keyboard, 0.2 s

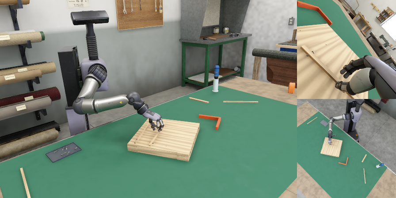R 17 582 1062, 10 99 5, 92 -8 -37, 16, tips 12 25 105, 20 54 106, 6 53 105, -8 33 56. Base. Camera 654, -2 37 93, 100 4 0

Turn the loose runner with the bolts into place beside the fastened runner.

> d7 f1 w15 q1 x1
